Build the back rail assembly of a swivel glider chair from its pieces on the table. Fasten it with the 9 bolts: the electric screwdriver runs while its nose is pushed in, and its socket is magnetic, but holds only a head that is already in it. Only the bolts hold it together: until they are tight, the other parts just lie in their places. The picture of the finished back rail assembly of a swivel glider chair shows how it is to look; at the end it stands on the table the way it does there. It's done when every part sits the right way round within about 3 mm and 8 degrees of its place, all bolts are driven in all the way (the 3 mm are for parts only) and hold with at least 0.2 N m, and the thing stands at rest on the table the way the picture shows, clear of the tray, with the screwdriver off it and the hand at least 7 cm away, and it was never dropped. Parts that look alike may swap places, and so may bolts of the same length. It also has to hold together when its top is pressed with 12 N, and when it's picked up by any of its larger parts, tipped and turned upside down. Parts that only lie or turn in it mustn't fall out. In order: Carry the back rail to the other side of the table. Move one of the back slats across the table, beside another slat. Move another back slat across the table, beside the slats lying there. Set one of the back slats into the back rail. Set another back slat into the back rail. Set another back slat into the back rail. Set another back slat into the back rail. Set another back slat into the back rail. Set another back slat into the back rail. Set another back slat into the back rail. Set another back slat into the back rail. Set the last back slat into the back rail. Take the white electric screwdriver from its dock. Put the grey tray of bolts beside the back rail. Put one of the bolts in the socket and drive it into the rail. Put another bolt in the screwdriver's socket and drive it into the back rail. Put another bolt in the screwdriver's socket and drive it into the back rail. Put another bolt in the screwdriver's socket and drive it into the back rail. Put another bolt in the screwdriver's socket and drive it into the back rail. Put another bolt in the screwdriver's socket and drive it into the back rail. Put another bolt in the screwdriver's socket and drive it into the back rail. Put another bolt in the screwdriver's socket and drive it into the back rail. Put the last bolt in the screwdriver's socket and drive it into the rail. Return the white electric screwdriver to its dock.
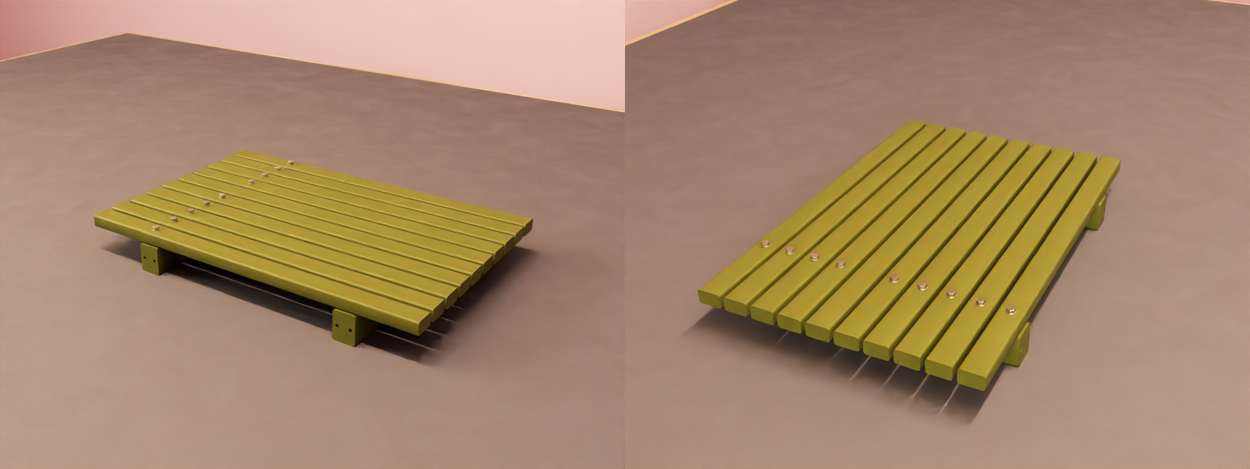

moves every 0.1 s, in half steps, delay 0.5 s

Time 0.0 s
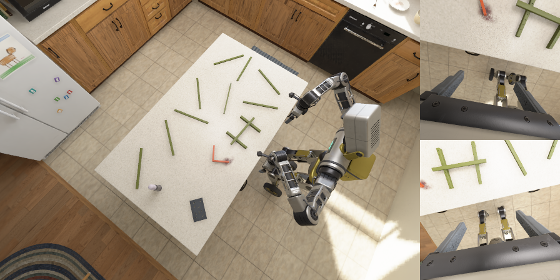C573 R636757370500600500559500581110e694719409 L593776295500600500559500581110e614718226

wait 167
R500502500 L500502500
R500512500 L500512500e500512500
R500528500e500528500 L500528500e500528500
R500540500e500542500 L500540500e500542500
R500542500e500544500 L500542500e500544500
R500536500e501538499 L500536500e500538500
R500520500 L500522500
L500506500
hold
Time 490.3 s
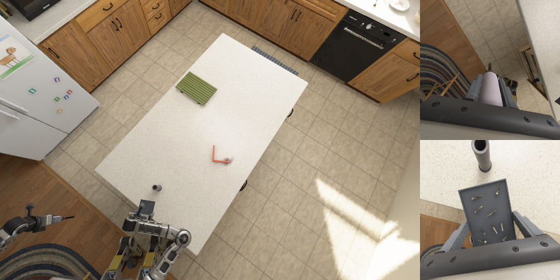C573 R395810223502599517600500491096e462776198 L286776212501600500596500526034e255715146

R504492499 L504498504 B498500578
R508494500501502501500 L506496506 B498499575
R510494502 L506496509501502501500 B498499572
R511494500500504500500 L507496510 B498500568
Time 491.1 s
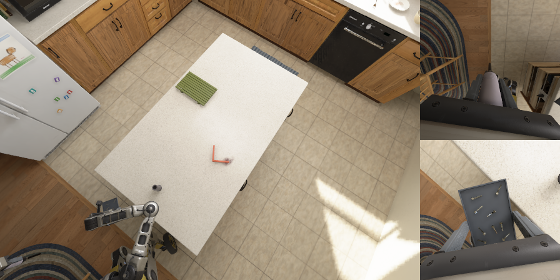C573 R347810223494599516593500537096e421775228 L254776164501600500575500567034e254715095

R517496506500506500500 L505496520 B499500543
R517494506 L505498520500504500500 B499500537
R518494507501504501500 L505498520500506500500 B499500531
R520494509501506501500 L505498523500506500500 B499500524
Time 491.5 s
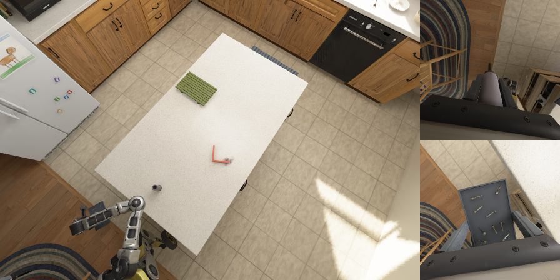C573 R330810217492599515586500551096e401775236 L248776144501600500562499578034e261715075

R520494509500506500500 L505496526501506501500 B499500518
R520494509500506500500 L505498526500506500500 B500500511
R521494510500506500500 L504498524500506500500 B501500504
R521494510500506500500 L504498524500506500500 B509500500
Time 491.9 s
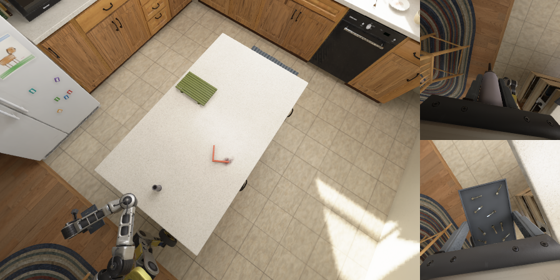C573 R321810213490599514580500560096e387774240 L247776132501600500555499583034e269713064

R518494507 L504498521 B523500498
R508496506500504500500 L501500516500502500500 B538500497
R503498506 L497500511500502500500 B549500496
B555500496
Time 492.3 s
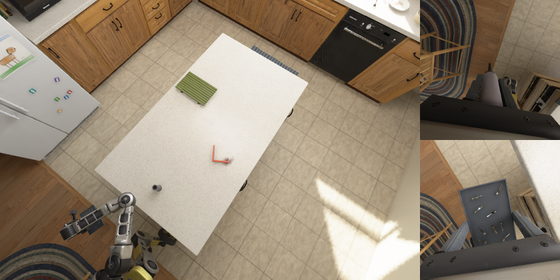C573 R321810213490599514581500559096e387774241 L247776132501600500555500583034e270713064

R503494500 B554500496
L500500500 B548500497
B536500497
R501492496 L504496496 B521500498
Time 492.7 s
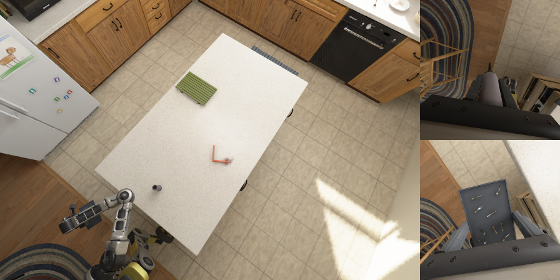C573 R316810221491599514583500556096e384773246 L238776144500600500558500581034e262712073

R501492496 L504494493 B508500499
R501492496 B505500500
R497492497 L500496494 B512500500
B522500500
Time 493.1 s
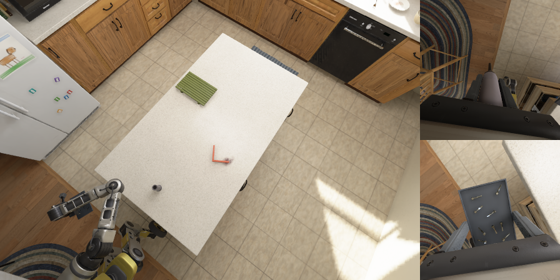C573 R298810236491599514584500555096e365773262 L218776160501600500559500580034e240712091

B532500500
R500496500 B539500500
B546500500
B552500500
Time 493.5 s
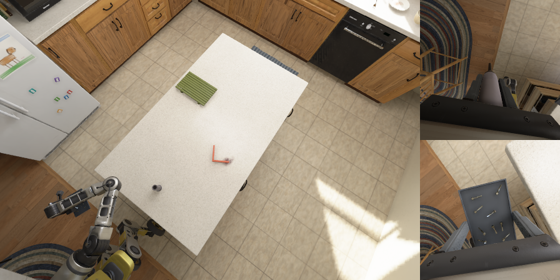C573 R295810238491599514584500555096e362773263 L216775161500600500560500580034e237712093

B557500500
B561500500
B565500500
B567500500
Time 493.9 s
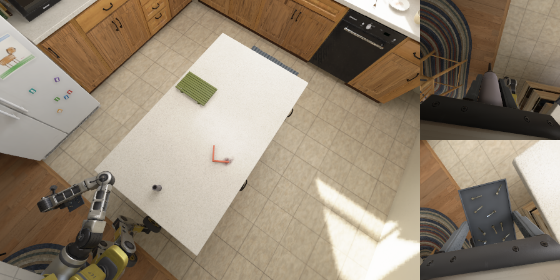C573 R283810246491599514584500555096e352773271 L204776170500600500559500580034e227712100

B569500500
L501498499 B569500500
B569500499
B568500499
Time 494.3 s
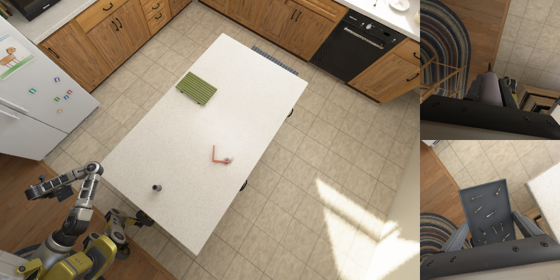C573 R259810264491599514584500555096e326774290 L181776187500600500559500580034e202712119

B566500500
B562500500
B557500500
B552500500
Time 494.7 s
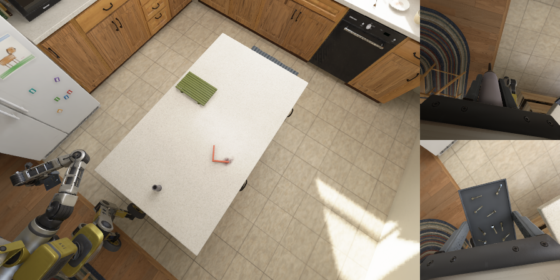C573 R238810280491599514584500555096e308774303 L159776203500600500560500580034e183712132

B546500500
B540500500
B533500500
B525500500
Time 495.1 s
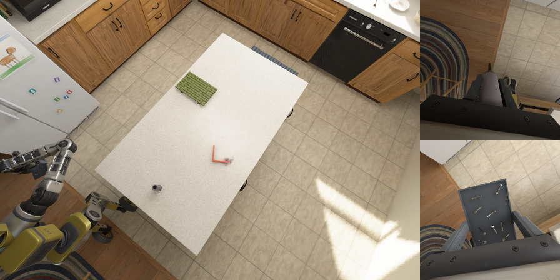C573 R213810299491599514584500555096e279774324 L134776222500600500560500580034e155712154

B516500500
B508500500
R504492499 L503496500 B503500498
R507492502 L504496504 B504500493
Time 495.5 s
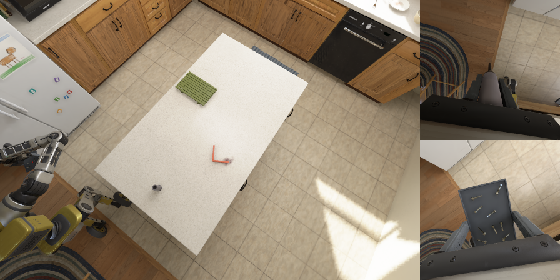C573 R198810310491599514584500555096e265774335 L119776233500600500560500580034e140712164

R511494503501502501500 L505498511500502500500 B508500487
R514496506500504500500 L504500518500504500500e503494520 B513499480
R518496507500506500500 L502500523500506500500 B517499473
R521494507500506500500 L507496524500506500500 B521499467
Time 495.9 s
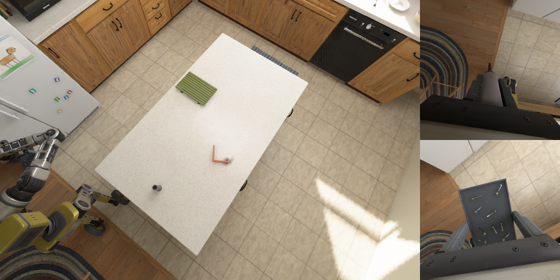C573 R195810312491599514584500554096e261773338 L116776236500600500560500580034e136712167

R521494505500506500500 L508496523500506500500 B525500461
R518496505500506500500 L505498520500506500500 B528499455
R518496505501506499500 L508500520500506500500 B531499450
R520494503500504500500 L511498520500504500500 B535498445
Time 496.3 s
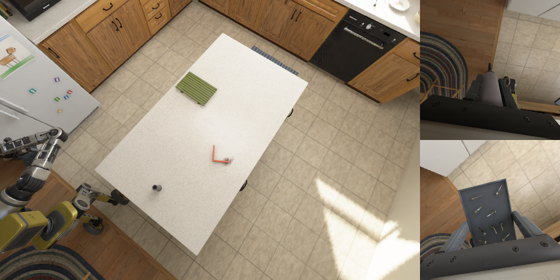C573 R199810318492599515587500549096e266773339 L115776247500600500565500576034e133712175

R518494502500504500500 L510498519500504500500 B538498440
R517496500500504500500 L508498517500504500500 B540497435
R516494499500504500500 L508496514501504501500 B542497431
R514494497501504501500 L511496511501506501500 B545497428
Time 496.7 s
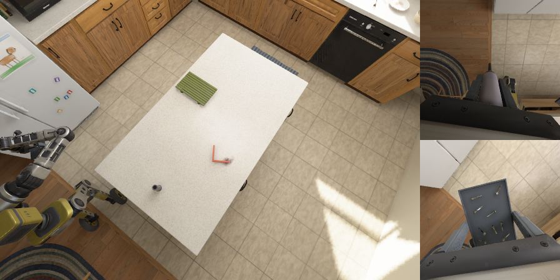C573 R208810330495599516594500533096e277772340 L113776274501600500577500564034e121712199

R513494496501504499500 L510498510 B547497425
R511496497501504499500 L508500509500502500500 B548497422
R510494496 L510498507500502500500 B550496419
R510494496500502500500 L508496506e510496507 B551496418
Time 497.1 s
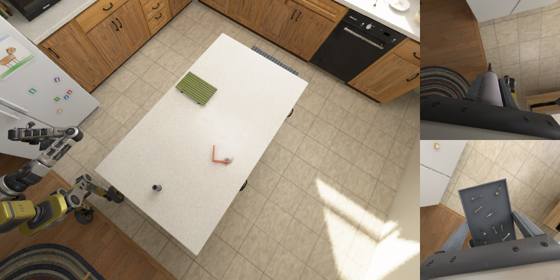C573 R224810346499599517600500508096e296771340 L118776317500600500591500542034e108712246

R507496499 L507498504500502500500 B551496417
R503496497500502500500 B551496416
R501494496 L503496500 B552496416
B552496417
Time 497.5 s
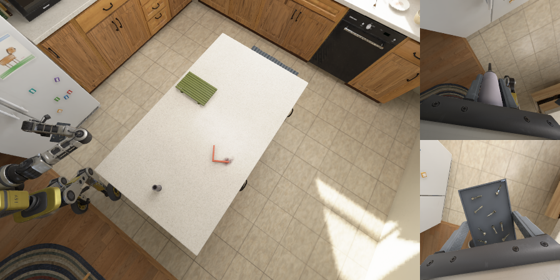C573 R240810358503598517599499485096e306770337 L131776354500600500598500521034e105712280

R500494500 L499498499 B551496418
R499494501 B550496420
L496496496 B548497422
R496494504500498500500 L494496497 B546497424
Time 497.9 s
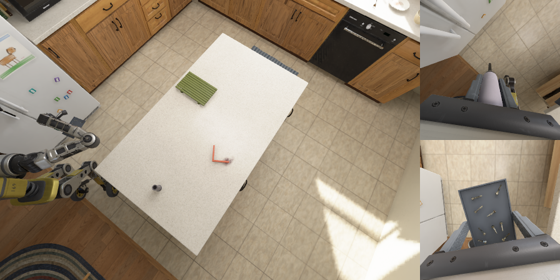C573 R262810367507599515591499459096e320770330 L155776393500600500600500494034e112712328

R494494503 L492498497501498499500 B545497427
R496494504501498499500 L489498497 B543497431
R494494508501496499500 L486498500500496500500 B540498435
R493494510 L484496498 B537498439
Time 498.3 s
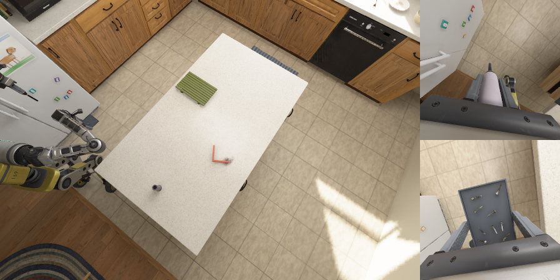C573 R286810373511599512577499436096e333770319 L190776426500600500594500466034e134712381

R493494510500496500500 L484496498500496500500 B535498444
R494494511500496500500 L483498500500496500500 B532498450
R491494514500496500500 L480498503500496500500 B528499455
R490494515501496499500 L477496502500494500500 B524500461
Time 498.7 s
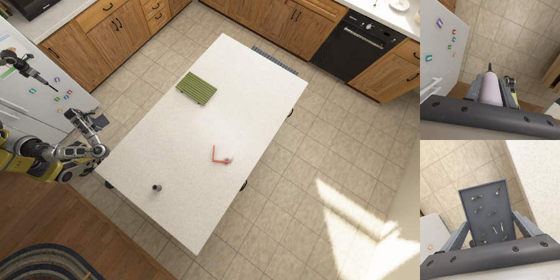C573 R302810374514599511564499423096e338770313 L217776443500600500587500450034e151712406

R493492515501494499500 L477496502500494500500e483494494 B520500467
R494492517500494500500 L477498502500496500500 B517499473
R494494517500494500500 L477498502500496500500 B513499479
R493494518501494499500 L477496505500494500500 B509500486
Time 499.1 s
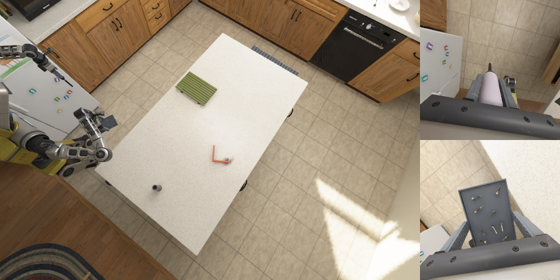C573 R317810373514599508552499415096e343772307 L243776455500600500578500438034e175712432

R491492520501496499500 L473496507500494500500 B504500493
R490492521500494500500 L472498505500494500500 B505500498
R491494517500494500500 L477498502500494500500 B515500500
R496496513 L487498504500496500500 B525500500
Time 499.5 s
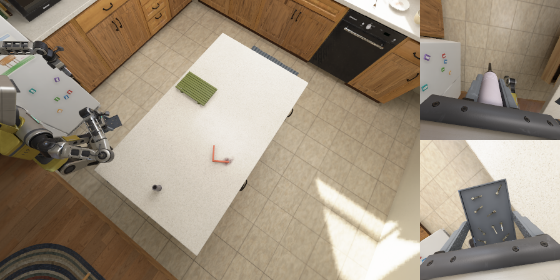C573 R323810374515599507549499413096e345772306 L253776459500600500575500434034e183711440

R500498508 L496502507 B527500500
L497498500 B517500500
R496492499 L496494496
hold
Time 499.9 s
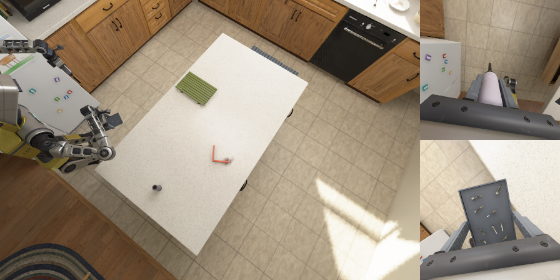C573 R324810379515599508551500414096e346774310 L252776461500600500577500436034e183712443

L499496499501500499500
hold
hold
hold
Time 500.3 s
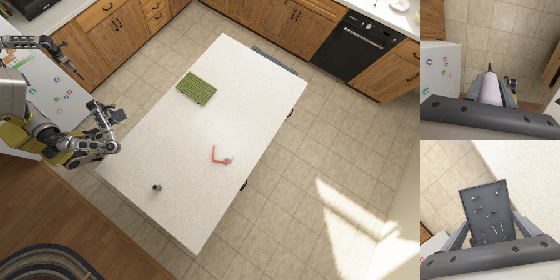C573 R330810388515599508551499414096e352774320 L256776469500600499578500437034e187712451

L499498499
hold
hold
hold
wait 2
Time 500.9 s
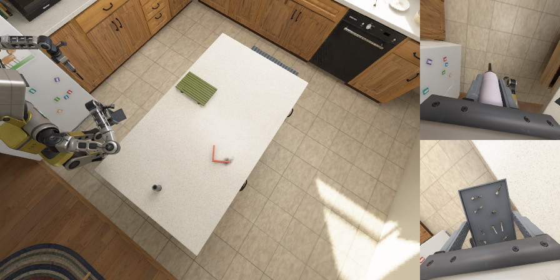C573 R329810387515599508551500414096e352774320 L256776469500600500578500437034e186712450

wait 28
L497498500 B507500503
R497494503 L493498501500498500500 B521500507
R497496511500498500500 L490500504 B537500512
R497496517500496500500 L487502507499496501500 B549501516
R496496515500496500500 L486500505 B554501518
R496494510 L489498503500498500500 B553501518
B547501516
L500496497 B537501513
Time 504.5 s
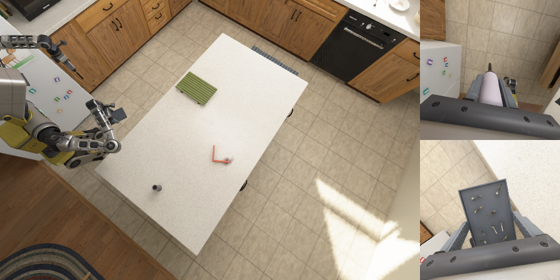C573 R332810393515599509553500415096e358774330 L257776473500600500579500439034e188712456

R500492492 L504496496 B522500508
R503492486501502499500 L511496495501504499500
R505492482501504499500 L514494492 B503500500
R503492486 L511494495501504499500 B508500499
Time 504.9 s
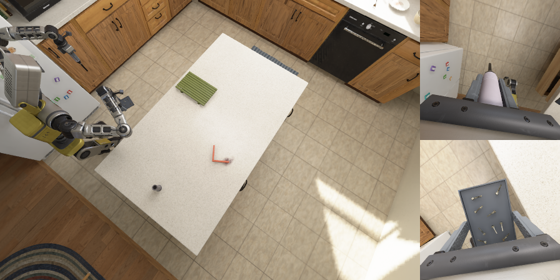C573 R341810417514599509558500419096e369775351 L261776492500600500583500444034e193713468

R501496496500502500500 L510500502 B516500499
B523500500
B529500500
R500494500 B534500500
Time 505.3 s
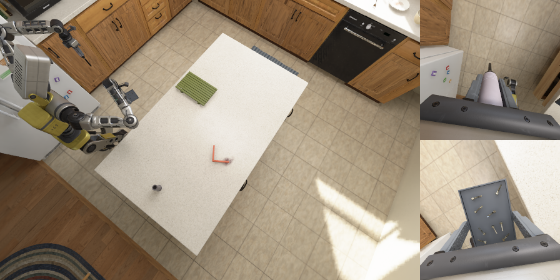C573 R347810427514599510560500420096e376774362 L266776501500600500584500445034e199713477

B539500499
B545500499
B549500500
L499498501499500501500 B553500500
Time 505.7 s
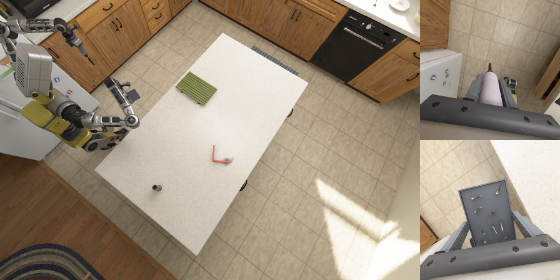C573 R351810431514599510558500419096e379774366 L271776506500600500583500444034e203713482

B557500499
R501494499 L501498499 B560500499
B563500499
B566500499
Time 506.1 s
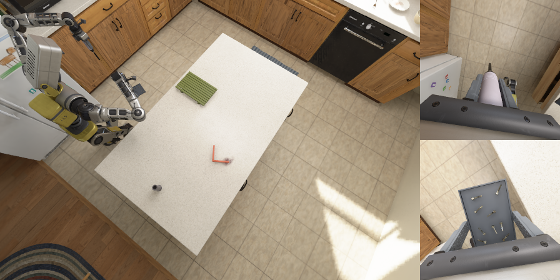C573 R360810444514599510558500419096e389774379 L280776520501600500583500444034e212713496

B569500499
B571500499
B572500499
R497496500 L497498500 B572500500
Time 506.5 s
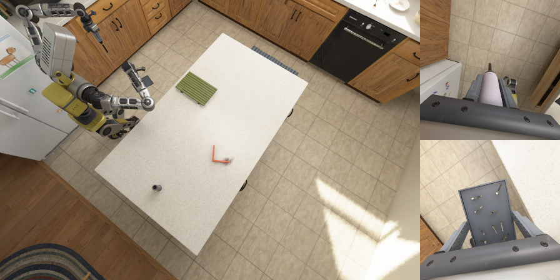C573 R374810465514599510558500419096e402774400 L294776540500600500583500444034e227713517

B572500500
R499494499 L500498500 B572500499
B572500499
B571500499
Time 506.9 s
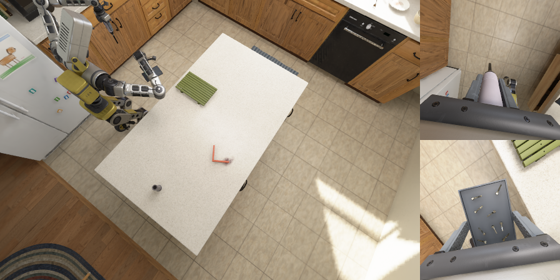C573 R394810493514599510558500418096e424774431 L314776568500600500583500444034e249713548

B569500499
B566500499
B563500499
B560500499
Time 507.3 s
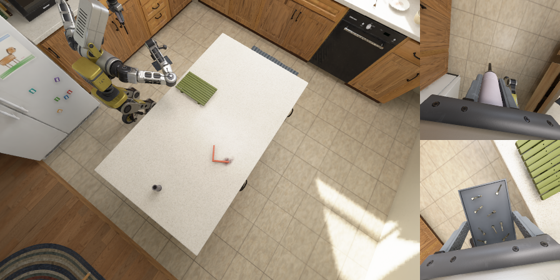C573 R409810516514599510558500418096e437774450 L330776592500600500583500444034e262713568

B557500499
B553500500
R497494500 B549500500
L496496499 B544500499
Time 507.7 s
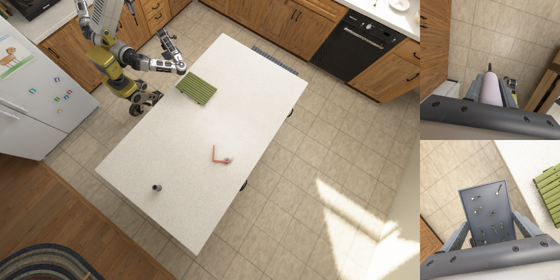C573 R427810541514599509558500418096e455774475 L348776617500600500582500443034e280713594

R500494497 L499496499 B539500499
B534500500
R497492500 L497498497 B529500500
B523500500
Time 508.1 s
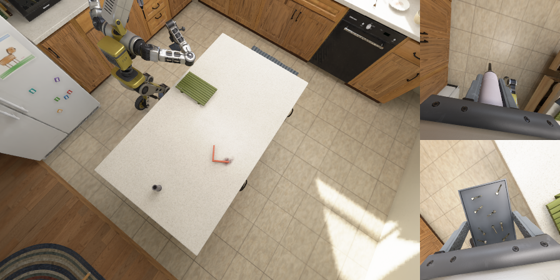C573 R441810561514599509557500418096e469774496 L362776638500600500582500443034e294713615

B517500500
R500494497 L499496499 B510500500
B504500499
R500494494 L501496496 B501500497
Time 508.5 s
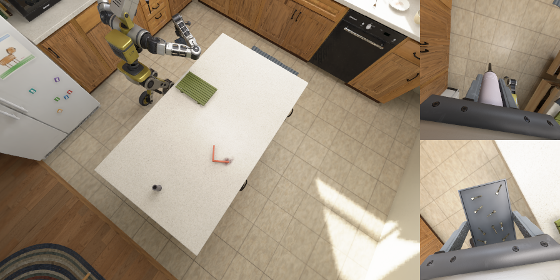C573 R452810577514599509557500418096e481774513 L374776653500600500582500443034e306713632

R502494493500502500500 L507496496501502499500 B500500492
R503494489500504500500 L514498497 B501500485
R506494483500504500500 L520498495500504500500 B501499478
R507494479500506500500 L524498493500506500500 B501499471
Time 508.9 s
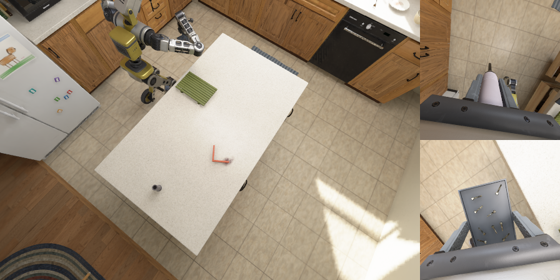C573 R456810583514599509557500418096e483774517 L377776659500600500582500443034e309713636

R509494477500506500500 L526496492500508500500e525494498 B501500464
R506494477501506499500 L524498493500506500500 B501501458
R505494479501506499500 L521498493500506500500 B501500452
R505494479500506500500 L520498492500506500500 B501500447
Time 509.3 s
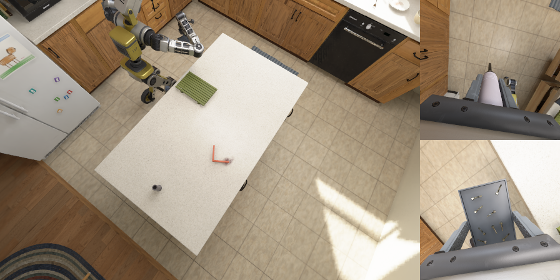C573 R458810578515599509553500415096e483774509 L383776658500600500580500439034e316713638

R503494480500504500500 L520496489501504499500 B502500441
R502494482499504499500 L517498489501504499500 B502500436
R499494482499504499500 L516498490500504500500 B502500432
R499494482500504500500 L514498489500504500500 B502500429
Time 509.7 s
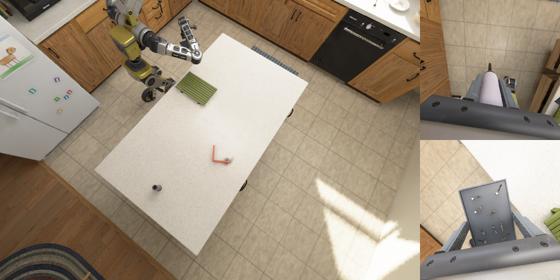C573 R463810564515599507541500409096e480773494 L400776653500600500570500429034e329712641

R497494486500504500500 L511496489500504500500 B502500425
R499494487500504500500 L510496490500504500500 B501500422
R497494489500504500500 L509498492 B501499420
R496494490 L506498492499502499500 B502499419
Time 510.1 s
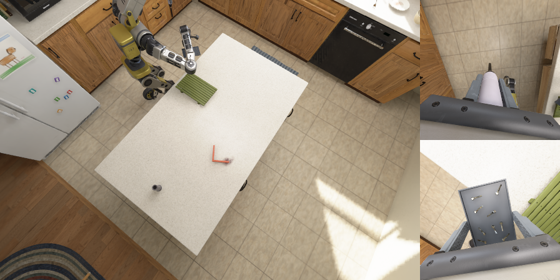C573 R467810537517599502517499402096e465771463 L428776640500600500551500414034e360712644

L504498493499502499500 B503500417
R497494497 B502500417
R497494497499502499500 L500498500501502499500 B502500417
L499496499 B502500417
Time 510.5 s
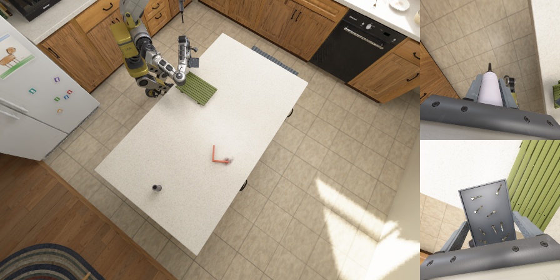C573 R465810513517599498495499400096e449770444 L450776622500600500530500405034e381712641

L499496499500500500500 B502500418
R500494503 L497498503 B502500421
R501494504501498499500 L497498506500498500500 B502500423
R504494507 L498498510e493494504 B502500426
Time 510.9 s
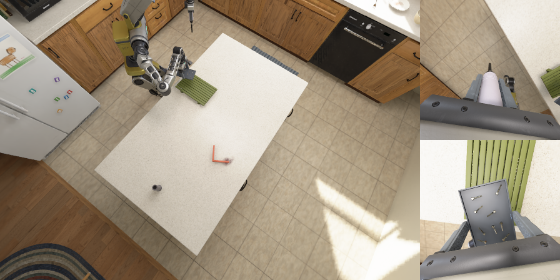C573 R456810486515599494469499405096e422770423 L471776595500600499503499400034e409713632

R506494506500498500500 L497496511500498500500 B501500429
R507494507 L496496513499498499500 B501500433
R508494509500496500500 L497498514500496500500 B502500438
R511494509499496499500 L500498517500496500500 B502500443
